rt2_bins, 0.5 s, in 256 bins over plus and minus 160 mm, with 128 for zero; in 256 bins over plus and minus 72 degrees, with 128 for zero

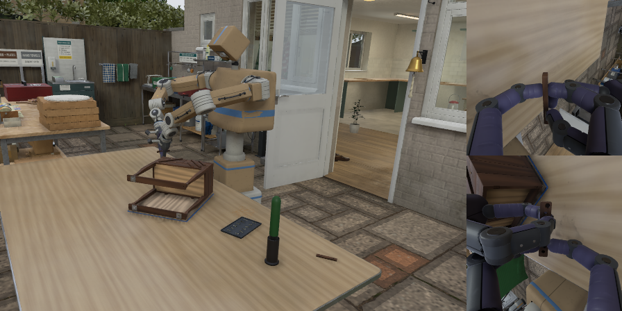R 383 -60 142, 0 71 -70, 0 -70 -71, 8, tips 0 -13 130, 0 12 130. L 409 -69 134, 0 -71 -71, 0 -71 71, 0, tips 0 10 130, 0 -7 129. Base. Camera 880 1717 654, -43 -86 -28, -90 44 4

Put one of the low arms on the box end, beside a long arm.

0 128 127 129 128 128 128 215 128 125 128 128 131 128 128 128 128 128 128 128 255 128 128 127 128 128 128 128 128 128
